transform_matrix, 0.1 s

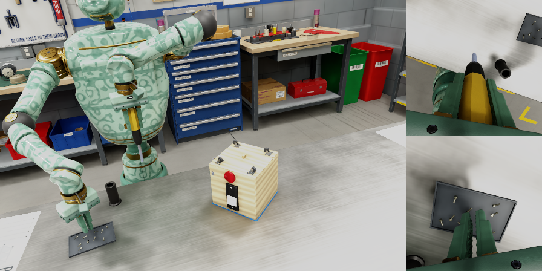R 544 -186 81, 0 0 -100, 58 -81 0, 7. L 393 21 329, -1 -1 -100, 16 -99 1, 28. Base. Camera 1318 51 730, -87 19 -46, 26 96 -9
right matrix: 0.812 0.584 -0.003 0.544 0.584 -0.812 -0.002 -0.186 -0.003 0.000 -1.000 0.081; gripper: 0.007
left matrix: 0.988 0.155 -0.006 0.393 0.155 -0.988 -0.008 0.021 -0.007 0.007 -1.000 0.329; gripper: 0.028
base: 0.000 0.000 0.000

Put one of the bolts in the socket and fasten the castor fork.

right matrix: 0.961 0.278 -0.003 0.542 0.278 -0.961 -0.002 -0.171 -0.004 0.001 -1.000 0.068; gripper: 0.008
left matrix: 0.993 0.121 -0.007 0.409 0.121 -0.993 0.003 0.067 -0.007 -0.003 -1.000 0.347; gripper: 0.000
